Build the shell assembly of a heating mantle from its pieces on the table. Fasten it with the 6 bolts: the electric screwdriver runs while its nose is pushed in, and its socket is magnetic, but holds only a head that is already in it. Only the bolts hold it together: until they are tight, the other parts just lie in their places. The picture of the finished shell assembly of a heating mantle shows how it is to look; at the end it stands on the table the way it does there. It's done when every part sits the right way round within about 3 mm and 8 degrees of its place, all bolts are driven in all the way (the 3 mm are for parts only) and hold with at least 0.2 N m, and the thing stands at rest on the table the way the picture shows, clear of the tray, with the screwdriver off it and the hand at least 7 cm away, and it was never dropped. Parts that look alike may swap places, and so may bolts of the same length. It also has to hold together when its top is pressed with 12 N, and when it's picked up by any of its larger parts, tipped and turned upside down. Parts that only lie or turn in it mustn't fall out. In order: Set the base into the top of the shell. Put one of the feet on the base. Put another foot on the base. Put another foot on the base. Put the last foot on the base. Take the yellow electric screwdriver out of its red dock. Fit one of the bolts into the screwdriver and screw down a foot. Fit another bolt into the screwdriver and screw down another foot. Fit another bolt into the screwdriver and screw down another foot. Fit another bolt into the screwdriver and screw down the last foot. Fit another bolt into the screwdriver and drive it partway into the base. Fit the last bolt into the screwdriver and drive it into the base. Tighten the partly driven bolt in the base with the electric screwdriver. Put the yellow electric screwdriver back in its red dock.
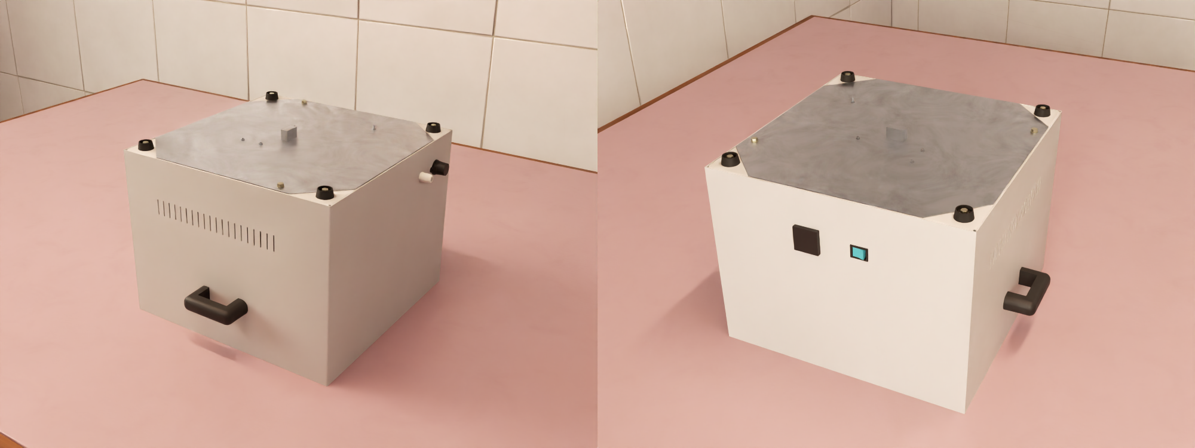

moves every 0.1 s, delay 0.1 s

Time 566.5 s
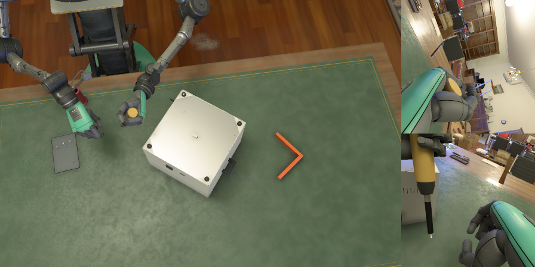C569 R423781363538593498533485407002t517534607i518560608m506543574r490540566l479538559e332766432 L441736354417468455459483589000t536437603i520464570m505466570r491467563l478468560e498758475

R531476484497496500500 L512458480489516484500
R528477485496496500500 L511462481490514485500
R526480486497496500500 L509467483491513486500e487472466
R520486490498497500500e518482492 L506481489495509490500
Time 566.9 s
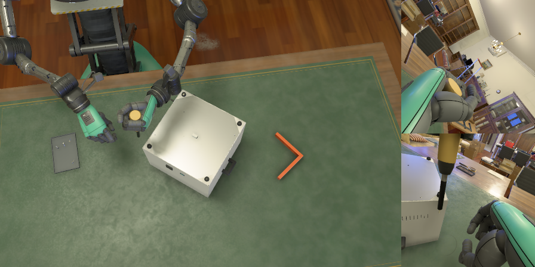C569 R436772356537593496538481410002t517534607i518560608m506543574r490540566l479538559e344757427 L446720347404483479478505597000t536437603i520464570m505466570r491467563l478468560e492750461

R514490493498498500500 L504498496
R507494496 L501506500
R502498500
L499500501499500499500m501490491l499491489
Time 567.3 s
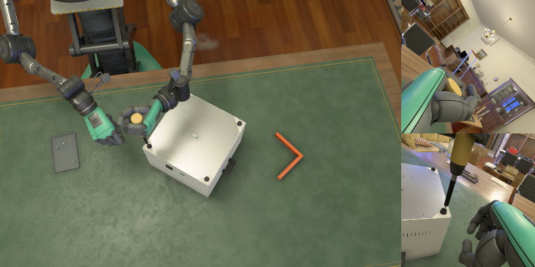C569 R441769353537593496541480411002t517534607i518560608m506543574r490540566l479538559e348753426 L447719345402488485484509598000t536437603i520464570m505466570r491467563l478468560e491748458

hold
hold
Lm500490491
Lr500491493
hold
